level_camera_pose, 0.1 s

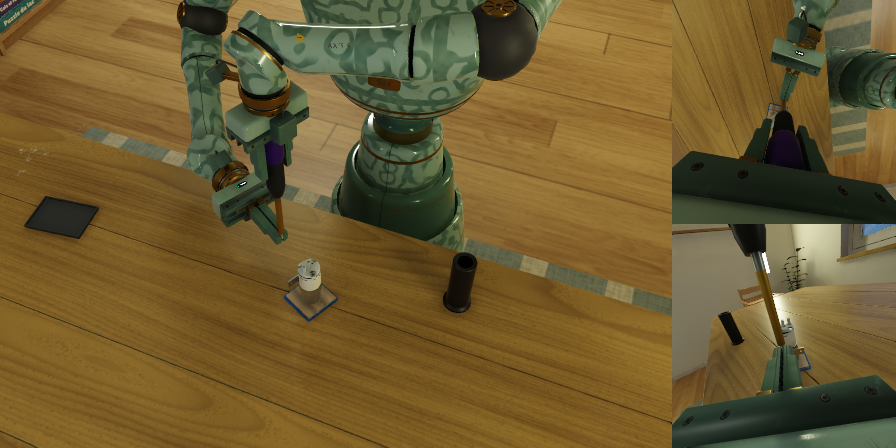R -110 901 740, 62 14 -77, -78 0 -62, 2. L -104 727 732, -1 100 1, 74 0 67, 35. Base. Camera 989, -1 76 65, 100 1 0
R473725435562514423422500438002 L474682433499600501574500567035 B500500500

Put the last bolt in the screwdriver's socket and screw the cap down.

R473725435562514423422500438003 L474681433500600501574500567025
